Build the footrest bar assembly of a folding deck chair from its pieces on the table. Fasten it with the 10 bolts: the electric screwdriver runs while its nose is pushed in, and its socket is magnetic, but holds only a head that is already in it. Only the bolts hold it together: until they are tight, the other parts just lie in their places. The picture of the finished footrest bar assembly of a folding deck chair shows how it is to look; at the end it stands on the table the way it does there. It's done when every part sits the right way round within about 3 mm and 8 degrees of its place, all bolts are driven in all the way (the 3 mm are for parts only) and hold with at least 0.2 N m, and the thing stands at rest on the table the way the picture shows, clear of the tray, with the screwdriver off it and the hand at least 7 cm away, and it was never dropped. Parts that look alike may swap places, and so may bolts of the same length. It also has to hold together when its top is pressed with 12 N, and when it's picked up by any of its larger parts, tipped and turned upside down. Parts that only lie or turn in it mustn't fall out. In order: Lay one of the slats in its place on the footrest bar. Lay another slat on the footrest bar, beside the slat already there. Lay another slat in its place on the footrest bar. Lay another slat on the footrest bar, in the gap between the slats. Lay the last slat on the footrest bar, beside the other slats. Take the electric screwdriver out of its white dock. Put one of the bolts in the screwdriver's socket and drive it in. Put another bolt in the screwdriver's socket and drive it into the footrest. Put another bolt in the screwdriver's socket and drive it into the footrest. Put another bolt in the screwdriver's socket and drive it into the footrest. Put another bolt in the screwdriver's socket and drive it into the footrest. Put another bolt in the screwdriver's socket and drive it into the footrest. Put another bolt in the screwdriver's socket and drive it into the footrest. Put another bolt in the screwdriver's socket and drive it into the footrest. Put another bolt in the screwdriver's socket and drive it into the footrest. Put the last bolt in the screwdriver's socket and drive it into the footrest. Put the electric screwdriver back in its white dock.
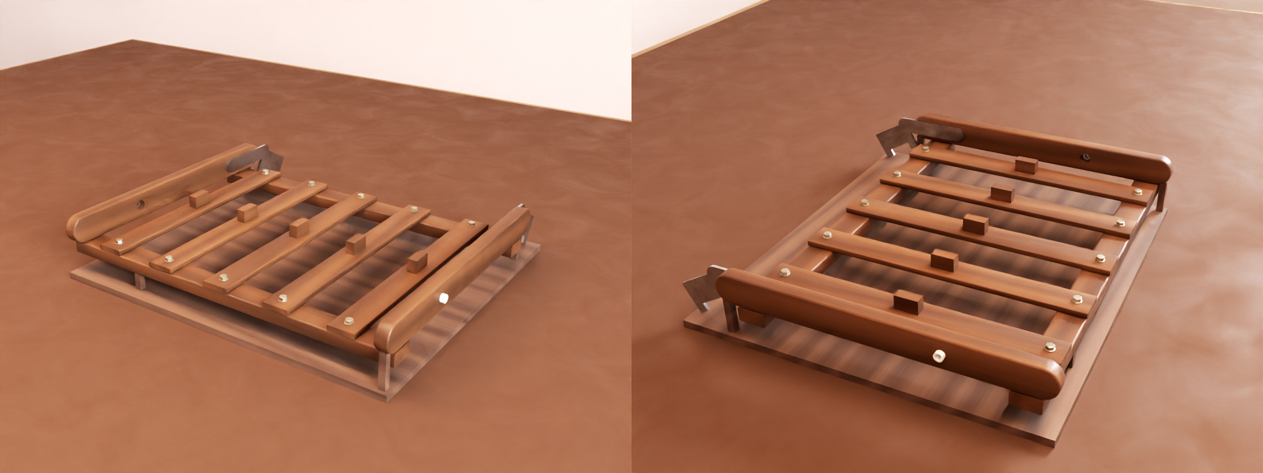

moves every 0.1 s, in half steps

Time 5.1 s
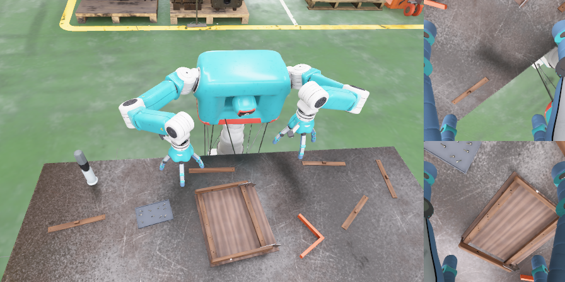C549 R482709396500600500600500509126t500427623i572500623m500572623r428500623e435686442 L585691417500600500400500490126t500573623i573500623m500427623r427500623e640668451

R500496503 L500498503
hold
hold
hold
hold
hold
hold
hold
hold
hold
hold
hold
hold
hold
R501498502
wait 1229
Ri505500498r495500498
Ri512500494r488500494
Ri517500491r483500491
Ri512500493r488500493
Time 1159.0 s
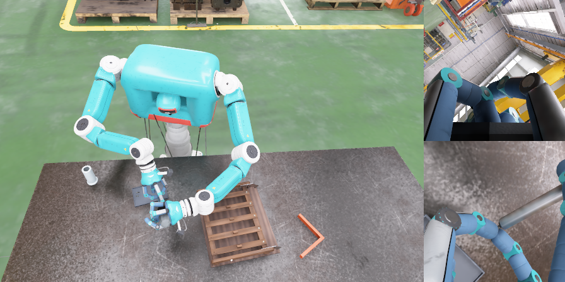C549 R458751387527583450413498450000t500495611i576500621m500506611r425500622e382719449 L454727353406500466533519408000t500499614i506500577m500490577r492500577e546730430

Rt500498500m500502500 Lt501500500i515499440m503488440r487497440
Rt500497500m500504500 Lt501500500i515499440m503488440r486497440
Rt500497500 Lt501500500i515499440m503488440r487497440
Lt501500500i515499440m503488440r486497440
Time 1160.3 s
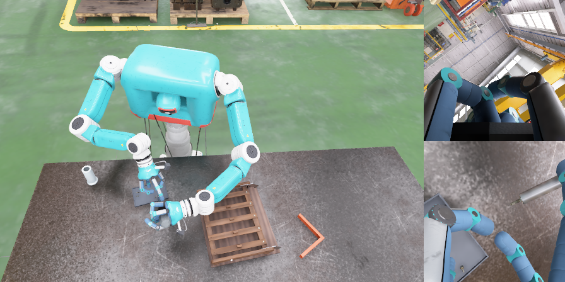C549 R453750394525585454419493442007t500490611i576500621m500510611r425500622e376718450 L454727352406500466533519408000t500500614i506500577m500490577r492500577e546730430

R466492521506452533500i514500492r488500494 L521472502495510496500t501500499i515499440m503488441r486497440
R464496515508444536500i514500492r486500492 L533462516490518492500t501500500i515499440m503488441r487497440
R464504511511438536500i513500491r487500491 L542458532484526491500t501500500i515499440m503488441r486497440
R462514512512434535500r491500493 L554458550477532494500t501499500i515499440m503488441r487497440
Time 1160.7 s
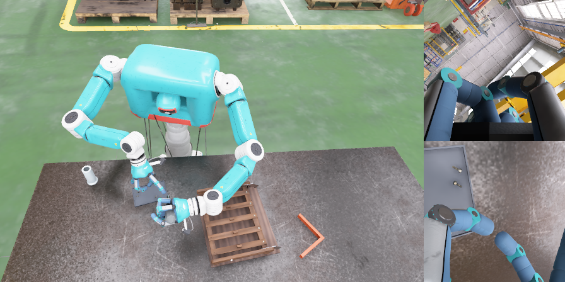C549 R445750398518593468453479414007t500490611i590500613m500510611r410500614e372710449 L461720355402502478522511403000t500500613i506500577m500489577r492500577e550725429

R459524511513434532500i506500495 L562462564473538497500t501499500i515499440m503488441r486497440
R461532510512432528500 L565474572470540502500t501499500i515499440m503488441r487497440
R461538510516430526500r498500498 L567486575467542509500t501499500i514499439m503488441r486497440
R462548512516434523500 L567504575468540517500t501500500i514499439m503488441r487497440
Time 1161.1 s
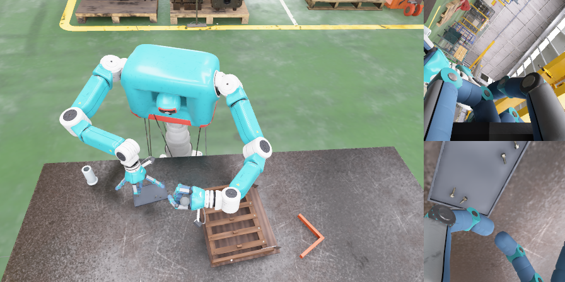C549 R436757400509598485506484401007t500490611i596500609m500510611r405500610e371708449 L474715371400499507493488401000t500499613i506500577m500489577r492500577e559726432

R465556512517436520500 L567514571470538523500t501500500i514499438m503488441r486497440
R471554511515446514500r497500498 L556522566474532526500t501500500i514499438m503488441r487497440
R477544509511458509500 L545524557477526526500t501500500i514499438m503488441r486497440
R486530508506474505500r498500498 L533520543485518520500t501500500i514499438m503488441r487497440
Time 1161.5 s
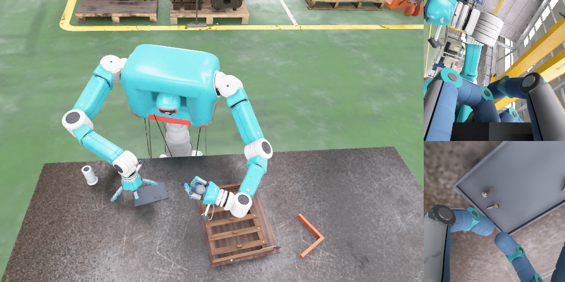C549 R429769402501600498546498411007t500490611i596500609m500510611r405500609e372711449 L487720385406485531475465409000t500499614i506500577m500489577r492500577e561733437

R493518505502488503500 L522512528490512514500t501500500i514499438m503488441r486497440
R498508504501496502500 L511504516t501500500i514499438m503488441r487497440
L503500505498502501500t501500500i514499438m503488441r486497440
Lt501500500i514499438m503488441r487497440
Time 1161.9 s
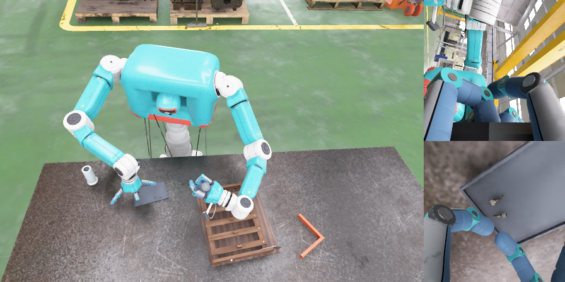C549 R428772403500600499551500414007t500490611i596500609m500510611r404500609e372713449 L490722389409480537473460412000t500500614i506500577m500489577r492500577e561736439

L500496503t501500500i514499438m503488441r486497440
Lt501500500i514499438m503488441r487497440
Lt501500500i514499438m503488441r486497440
Lt501500500i514499438m503488441r487497440
Lt501500500i514499438m503488441r486497440
L500496503497500500500t501500500i514499438m503488441r487497440
Lt501500500i514499438m503488441r486497440
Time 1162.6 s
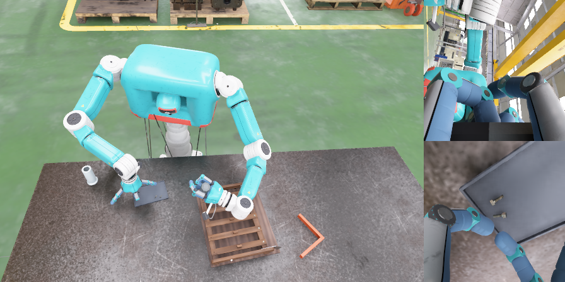C549 R428772403500600499551500414007t500490611i596500609m500510611r404500609e372713449 L490722389409480537473459413000t500500614i506500577m500489577r492500577e560736438

Lt501500500i514499438m503488441r487497440
Lt501500500i514499438m503488441r486497440
Lt501500500i514499438m503488441r487497440
Lt501500500i514499438m503488441r486497440
Lt501500500i514499438m503488441r487497440
Lt501500500i514499438m503488441r486497440
Lt501500500i514499438m503488441r487497440
Lt501500500i514499438m503488441r486497440
Lt501500499i514499438m503488441r487497440
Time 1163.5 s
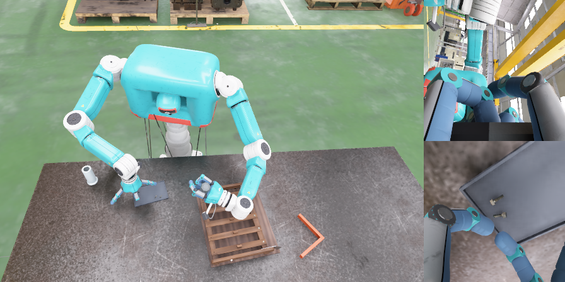C549 R428772403500600499551500414007t500490611i596500609m500510611r404500609e372713449 L490722389409480537473459413000t500500614i506500577m500489577r492500577e560736438

Lt501500499i514499438m503488441r486497440
Lt501499500i514499438m503488441r487497440
Lt501499500i514499438m503488441r486497440
Lt501499500i514499438m503488441r487497440
Lt501499499i514499438m503488441r486497440
Lt501499500i514499438m503488441r487497440
Lt501500500i514499438m503488441r486497440
Lt501500500i514499438m503488441r487497440
Lt501500500i514499438m503488441r486497440
Lt501500500i514499438m503488441r487497440
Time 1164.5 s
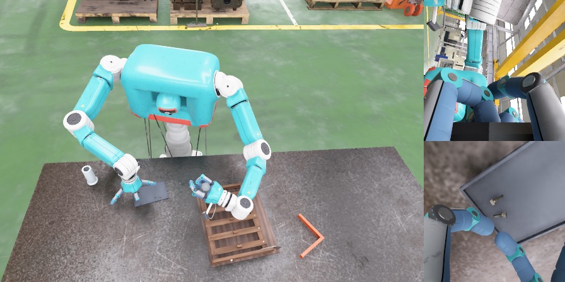C549 R428772403500600499551500414007t500490611i596500609m500510611r404500609e372713449 L490722389409480537473459413000t500500613i506500577m500489577r492500577e560736438

Lt501500500i514499438m503488441r486497440
Lt501500500i514499438m503488441r487497440
Lt501500500i514499438m503488441r486497440
Lt501500500i514499438m503488441r487497440
Lt501500500i514499438m503488441r486497440
Lt501500500i514499438m503488441r487497440
Lt501500500i514499438m503488441r486497440
Lt501500500i514499438m503488441r487497440
Lt501500500i514499438m503488441r486497440
Lt501500500i514499438m503488441r487497440
Lt501500500i514499438m503488441r486497440
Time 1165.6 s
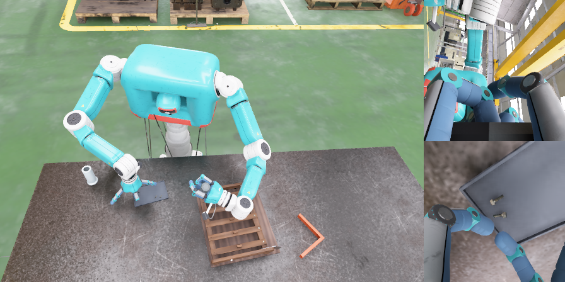C549 R428772403500600499551500414007t500490611i596500609m500510611r404500609e372713449 L490722389409480537473459413000t500500614i506500577m500489577r492500577e560736438

Lt501500500i514499438m503488441r487497440
Lt501500500i514499438m503488441r486497440
Lt501499500i514499438m503488441r487497440
Lt501499499i514499438m503488441r486497440
Lt501499499i514499438m503488441r487497440
Lt501500500i514499438m503488441r486497440
Lt501500500i514499438m503488441r487497440
Lt501500500i514499438m503488441r486497440
Lt501500500i514499438m503488441r487497440
Lt501500500i514499438m503488441r486497440
Lt501500500i514499438m503488441r487497440
Lt501500500i514499438m503488441r486497440
Lt501500500i514499438m503488441r487497440
Lt501500500i514499438m503488441r486497440
Lt501500500i514499438m503488441r487497440
Lt501500500i514499438m503488441r486497440
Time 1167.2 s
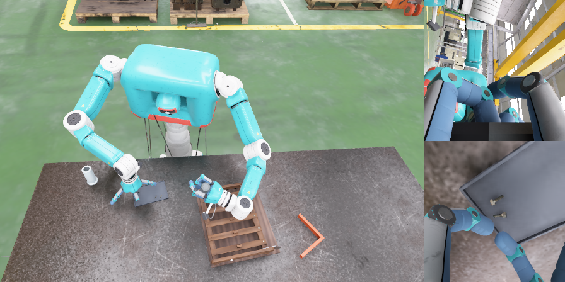C549 R428772403500600499551500414007t500490611i596500609m500510611r404500609e372713449 L490722389409480537473459413000t500500613i506500577m500489577r492500577e560736438

L500496510493500497500t501500500i514499438m503488441r487497440
L499498520485500496500t501500500i514499438m503488441r486497440
L497500531475500496500t501500500i514499438m503488441r487497440
L496502539468500496500t501500500i514499438m503488441r486497440
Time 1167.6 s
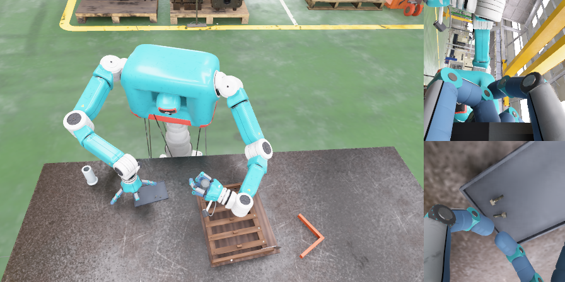C549 R428772403500600499551500414007t500490611i596500609m500510611r404500609e372713449 L489723393409485539473451417000t500500613i506500577m500489577r492500577e563736440

L495508545463500496500t501499500i514499438m503488441r487497440
L497512544465500495500t501499500i514499438m503488441r486497440
L500514534473500497500t501499500i514499438m503488441r487497440
L503512522483502497500t501500500i514499438m503488441r486497440
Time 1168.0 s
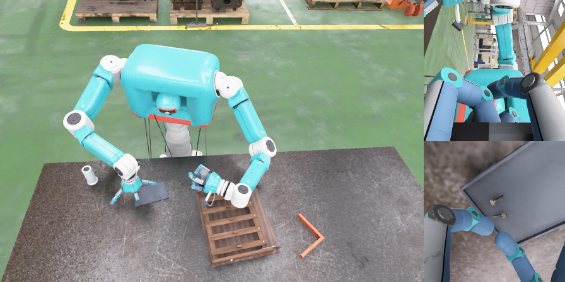C549 R428772403500600499551500414007t500490611i596500609m500510611r404500609e372713449 L489726401409497541472433431000t500499614i506500577m500489577r492500577e568738444

L502510510492502499500t501500500i514499438m503488441r487497440
L499504506t501500500i514499438m503488441r486497440
L500500503499500498500t501500500i514499438m503488441r487497440
Lt501500500i514499438m503488441r486497440
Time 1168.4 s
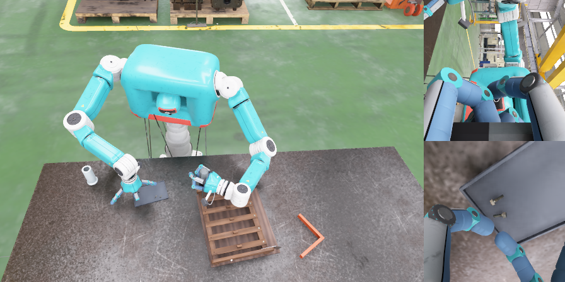C549 R428772403500600499551500414007t500490611i596500609m500510611r404500609e372713449 L489728402409499541471431434000t500500614i506500577m500489577r492500577e568739445

Lt501500500i514499438m503488441r487497440
Lt501500500i514499438m503488441r486497440
L500496503t501500500i514499438m503488441r487497440
Lt501501500i514499438m503488441r486497440
Lt501501500i514499438m503488441r487497440
Lt501500500i514499438m503488441r486497440
Lt501500500i514499438m503488441r487497440
Lt501499500i514499438m503488441r486497440
Lt501499499i514499438m503488441r487497440
Lt501499499i514499438m503488441r486497440
Lt501499499i514499438m503488441r487497440
Lt501500500i514499438m503488441r486497440
Lt501500500i514499438m503488441r487497440
Lt501500500i514499438m503488441r486497440
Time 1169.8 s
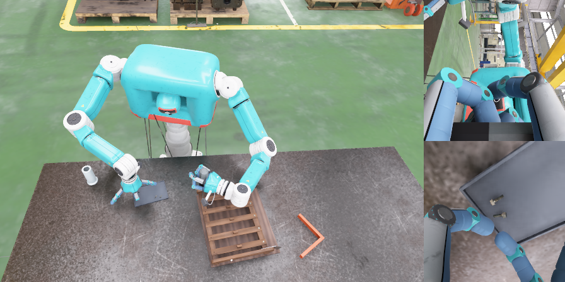C549 R428772403500600499551500414007t500490611i596500609m500510611r404500609e372713449 L489728403409499541471431434000t500500613i506500577m500489577r492500577e568739445

Lt501500500i514499438m503488441r487497440
Lt501500500i514499438m503488441r486497440
Lt501499500i514499438m503488441r487497440
Lt501499500i514499438m503488441r486497440
Lt501499500i514499438m503488441r487497440
Lt501500500i514499438m503488441r486497440
Lt501500500i514499438m503488441r487497440
Lt501500500i514499438m503488441r486497440
Lt501500500i514499438m503488441r487497440
Lt501500500i514499438m503488441r486497440
Lt501500500i514499438m503488441r487497440
Lt501500500i514499438m503488441r486497440
Lt501500500i514499438m503488441r487497440
Lt501500500i514499438m503488441r486497440
Lt501500500i514499438m503488441r487497440
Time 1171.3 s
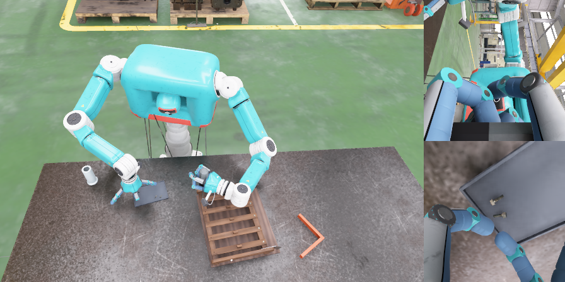C549 R428772403500600499551500414007t500490611i596500609m500510611r404500609e372713449 L489728402409499541471431434000t500500614i506500577m500489577r492500577e568739445

L500496503t501500500i514499438m503488441r486497440
L498496504t501500500i514499438m503488441r487497440
L498498504t501500500i514499438m503488441r486497440
L498500504t501500500i514499438m503488441r487497440
Lt501500500i514499438m503488441r486497440
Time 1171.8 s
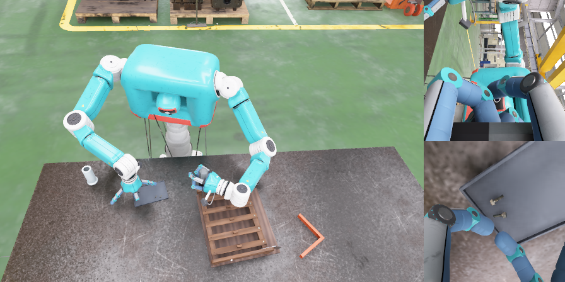C549 R428772403500600499551500414007t500490611i596500609m500510611r404500609e372713449 L488729403409499541471431434000t500500614i506500577m500489577r492500577e568739445

L500498503t501500500i514499438m503488441r487497440
L501498502t501500500i514499438m503488441r486497440
L501500502t501500500i514499438m503488441r487497440
L501500502t501500500i514499438m503488441r486497440
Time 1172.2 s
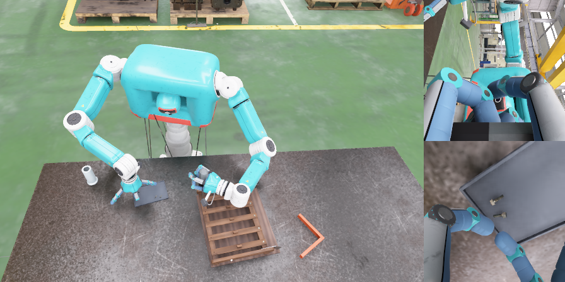C549 R428772403500600499551500414007t500490611i596500609m500510611r404500609e372713449 L488729403409499541471431434000t500500614i506500577m500489577r492500577e568740446

L501500502t501500500i514499438m503488441r487497440
L500500503t501500500i514499438m503488441r486497440
Lt501500500i514499438m503488441r487497440
L500498503t501500499i514499438m503488441r486497440
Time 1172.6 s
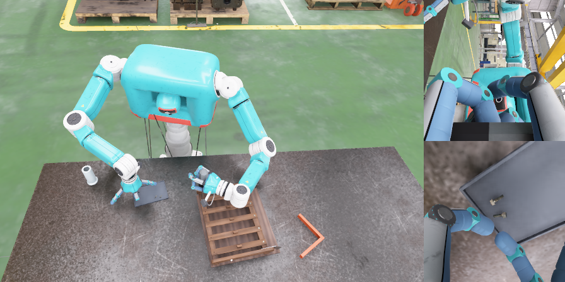C549 R428772403500600499551500414007t500490611i596500609m500510611r404500609e372713449 L488730403409499541471431434000t500500614i506500577m500489577r492500577e568740446

L498500501t501500499i514499438m503488441r487497440
L498500501t501499500i514499438m503488441r486497440
L500498503t501499500i515499441m503488441r487497440
Lt501499500i515499441m503488441r486497440
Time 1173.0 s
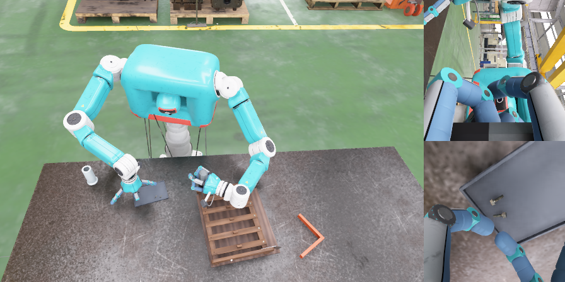C549 R428772403500600499551500414007t500490611i596500609m500510611r404500609e372713449 L488731403409499541471431434000t500500614i506500577m500489577r492500577e568740446

Lt501499499i515499440m503488441r487497440
Lt501500500i514499439m503488441r486497441
Lt501500500i515499441m503488441r487497440
Lt501500500i515499440m503488441r486497441
Lt501500500i514499439m503488441r487497440
Lt501500500i515499441m503488441r486497441
Lt501500500i515499440m503488441r487497440
Lt501499500i514499439m503488441r486497441
Lt501499500i515499441m503488441r487497440
Lt501499500i515499440m503488441r486497441
Lt501500500i514499439m503488441r487497440
Lt501500500i515499441m503488441r486497441
Lt501500500i515499440m503488441r487497440
Lt501500500i514499439m503488441r486497441
Lt501500500i515499441m503488441r487497440
Lt501500500i515499440m503488441r486497441
Lt501500500i514499439m503488441r487497440
Lt501501500i515499441m503488441r486497441
Lt501501500i515499440m503488441r487497440
Lt501500500i514499439m503488441r486497441
Lt501500500i515499441m503488441r487497440
Lt501499500i515499440m503488441r486497441
Lt501499499i514499439m503488441r487497440
Lt501499499i515499441m503488441r486497441
Lt501500499i515499440m503488441r487497440
Lt501500500i514499439m503488441r486497441
Lt501500500i515499441m503488441r487497440
Lt501499500i515499440m503488441r486497441
L500498503t501499500i514499439m503488441r487497440
L500502503t501499500i515499441m503488441r486497441
L500506503t501499500i515499440m503488441r487497440
L501508502t501500500i514499439m503488441r486497441
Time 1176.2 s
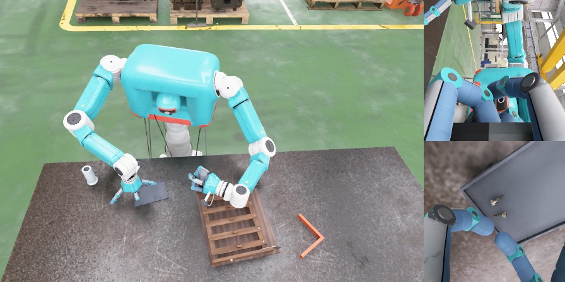C549 R428772403500600499551500414007t500490611i596500609m500510611r404500609e372713449 L488732403409499541470431434000t500499614i506500577m500489577r492500577e568740446

Lt501500500i515499441m503488441r487497440
Lt501500500i515499440m503488441r486497441
Lt501500500i514499439m503488441r487497440
L500504500t501500500i515499441m503488441r486497441
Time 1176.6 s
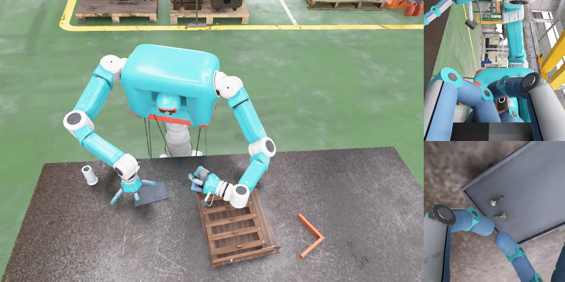C549 R428772403500600499551500414007t500490611i596500609m500510611r404500609e372713449 L488732403409500541470431434000t500500614i506500577m500490577r492500577e568740446

Lt501500500i515499440m503488441r487497440
Lt501500500i514499439m503488441r486497441
Lt501500500i515499441m503488441r487497440
Lt501500500i515499440m503488441r486497441
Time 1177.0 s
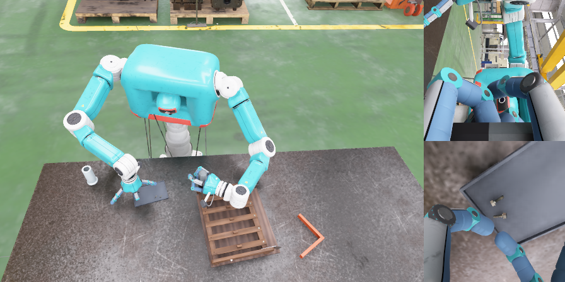C549 R428772403500600499551500414007t500490611i596500609m500510611r404500609e372713449 L488732403409500541470431434000t500500614i506500577m500490577r492500577e567740446

L501504502t501500500i514499439m503488441r487497440
Lt501500499i515499441m503488441r486497441
Lt501500499i515499440m503488441r487497440
Lt501500500i514499439m503488441r486497441
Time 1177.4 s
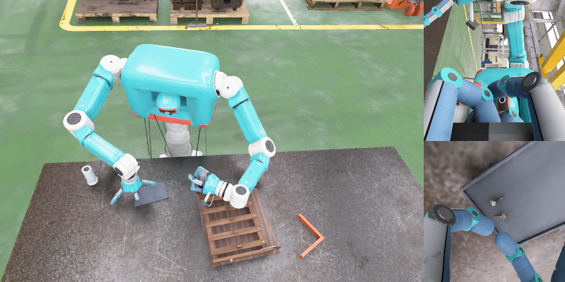C549 R428772403500600499551500414007t500490611i596500609m500510611r404500609e372713449 L488732403409500541470431434000t500500613i506500577m500490577r492500577e567740446

L503504500t501499500i515499441m503488441r487497440
Lt501499500i515499440m503488441r486497441
L501504502t501499499i514499439m503488441r487497440
Lt501499500i515499441m503488441r486497441
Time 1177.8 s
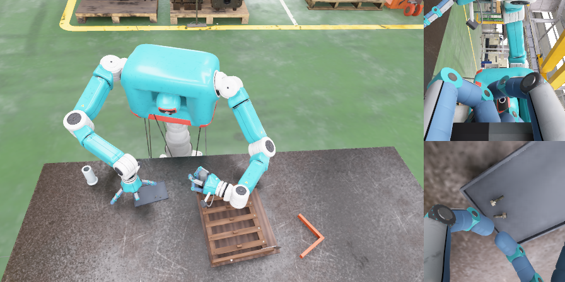C549 R428772403500600499551500414007t500490611i596500609m500510611r404500609e372713449 L488733403409500541470431434000t500499613i506500577m500490577r492500577e567741446

Lt501499500i515499440m503488441r487497440
Lt501500500i514499439m503488441r486497441
L501504502t501500500i515499441m503488441r487497440
Lt501500500i515499440m503488441r486497441
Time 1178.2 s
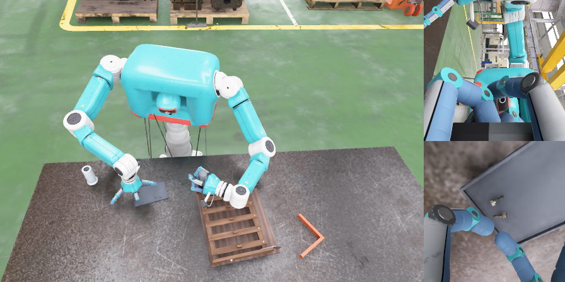C549 R428772403500600499551500414007t500490611i596500609m500510611r404500609e372713449 L488733403409500541470431434000t500499613i506500577m500490577r492500577e567741446

Lt501500500i514499439m503488441r487497440
Lt501500500i515499441m503488441r486497441
L501504502t501500500i515499440m503488441r487497440
Lt501500500i514499439m503488441r486497441
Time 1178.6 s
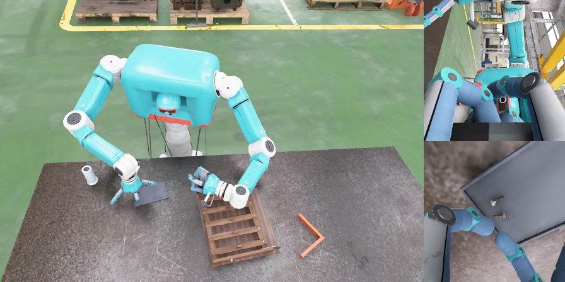C549 R428772403500600499551500414007t500490611i596500609m500510611r404500609e372713449 L488733403409500541470431434000t500500614i506500577m500490577r492500577e567741446

Lt501500500i515499441m503488441r487497440
L503504500t501500500i515499440m503488441r486497441
Lt501500500i514499439m503488441r487497440
L501504502t501500500i515499441m503488441r486497441
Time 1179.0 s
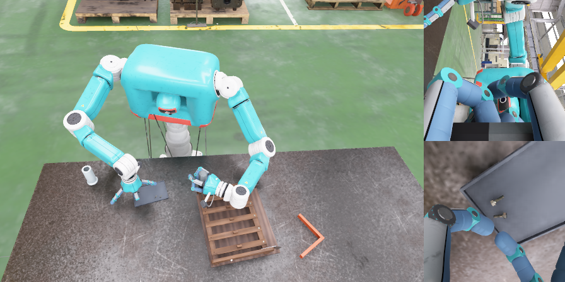C549 R428772403500600499551500414007t500490611i596500609m500510611r404500609e372713449 L488733403409500541470431434000t500500614i506500577m500490577r492500577e567741446

Lt501500500i515499440m503488441r487497440
Lt501499500i514499439m503488441r486497441
Lt501499499i515499441m503488441r487497440
L501504502t501499499i515499440m503488441r486497441
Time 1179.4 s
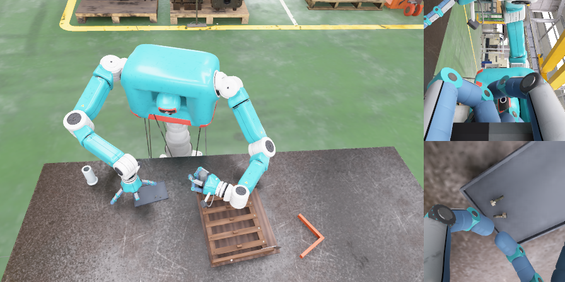C549 R428772403500600499551500414007t500490611i596500609m500510611r404500609e372713449 L488733403409500541470431434000t500499613i506500577m500490577r492500577e567741446

Lt501500500i514499439m503488441r487497440
Lt501500500i515499441m503488441r486497441
L501504502t501500500i515499440m503488441r487497440
Lt501500500i515499440m503488441r486497441
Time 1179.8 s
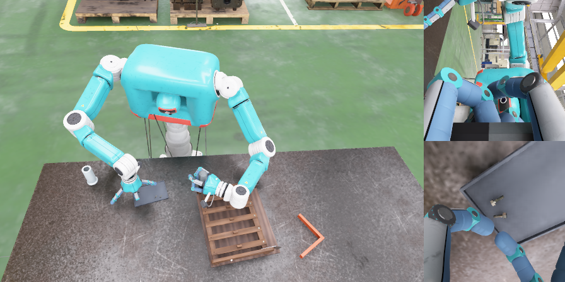C549 R428772403500600499551500414007t500490611i596500609m500510611r404500609e372713449 L488733403409500541470431434000t500500613i506500577m500490577r492500577e567741446

Lt501500500i514499439m503488441r487497440
Lt501500500i515499441m503488441r486497441
Lt501500500i515499440m503488441r487497440
Lt501500500i514499439m503488441r486497441
Lt501500500i515499441m503488441r487497440
Lt501500500i515499440m503488441r486497441
Lt501500500i514499439m503488441r487497440
Lt501499500i515499441m503488441r486497441
Lt501499500i515499440m503488441r487497440
Lt501499500i514499439m503488441r486497441
Lt501500499i515499441m503488441r487497440
Lt501500499i515499440m503488441r486497441
Lt501500500i514499439m503488441r487497440
Lt501500500i515499441m503488441r486497441
Lt501500500i515499440m503488441r487497440
Lt501500500i514499439m503488441r486497441
Lt501499500i515499441m503488441r487497440
Lt501499500i515499440m503488441r486497441
Lt501499500i514499439m503488441r487497440
Lt501500500i515499441m503488441r486497441
Lt501500499i515499440m503488441r487497440
Lt501500500i514499439m503488441r486497441
Lt501500500i515499441m503488441r487497440
Lt501500500i515499440m503488441r486497441
Lt501500500i514499439m503488441r487497440
Lt501499500i515499441m503488441r486497441
Lt501499500i515499440m503488441r487497440
Lt501499499i514499439m503488441r486497441
Lt501500499i515499441m503488441r487497440
Lt501500500i515499440m503488441r486497441
Lt501500500i514499439m503488441r487497440
Lt501500500i515499441m503488441r486497441
L503500500t501500500i515499440m503488441r487497440
L502496499t501500500i514499439m503488441r486497441
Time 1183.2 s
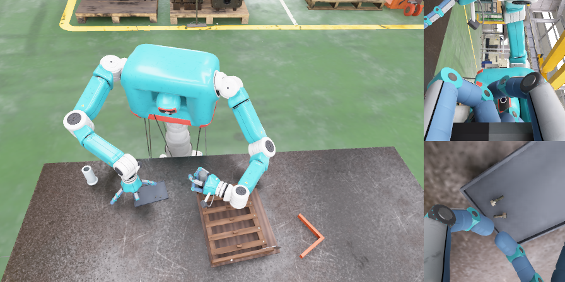C549 R428772403500600499551500414007t500490611i596500609m500510611r404500609e372713449 L488733403409500541470431434000t500500613i506500577m500490577r492500577e567741446

L499494496504500499500t501499500i515499441m503488441r487497440
L496494491508500497500t501499500i515499440m503488441r486497441
L492498486511500495500t501499500i514499439m503488441r487497440
L492498481515500494500t501500500i515499441m503488441r486497441
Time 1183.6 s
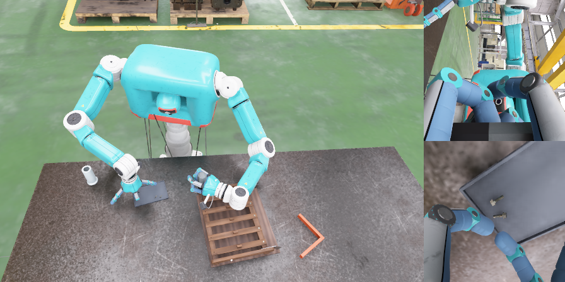C549 R428772403500600499551500414007t500490611i596500609m500510611r404500609e372713449 L487732401409499541469435430000t500499614i506500577m500489577r492500577e566740444

L492500481517500493500t501500500i515499440m503488441r487497440
L489500481516500491500t501500500i514499439m503488441r486497441
L488500479516500491500t501500500i515499441m503488441r487497440
L490498478517500493500t501500500i515499440m503488441r486497441
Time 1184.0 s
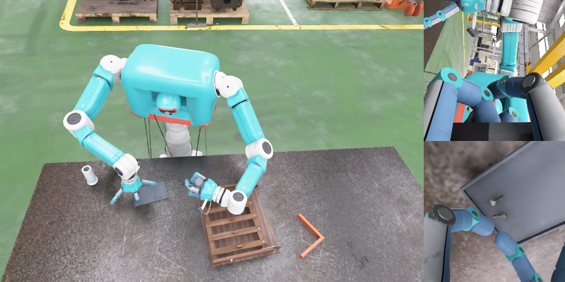C549 R428772403500600499551500414007t500490611i596500609m500510611r404500609e372713449 L485733396409500541466447423000t500500614i506500577m500489577r492500577e563737441

L491500480517500493500t501500500i514499439m503488441r487497440
L490496482514500492500t501500500i515499441m503488441r486497441
L493482490511500495500t501500500i515499440m503488441r487497440
L495466496506500498500t501500500i514499439m503488441r486497441
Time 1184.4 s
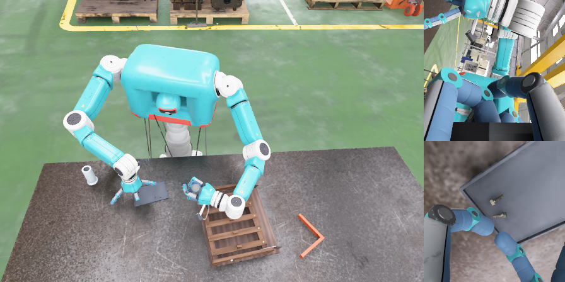C549 R428772403500600499551500414007t500490611i596500609m500510611r404500609e372713449 L483733392409499541463458417000t500500614i506500577m500490577r492500577e559735438

L497458500t501500500i515499441m503488441r487497440
L500466503500500497500t501500499i515499440m503488441r486497441
L501482502t501500499i514499439m503488441r487497440
L501492502t501500500i515499441m503488441r486497441
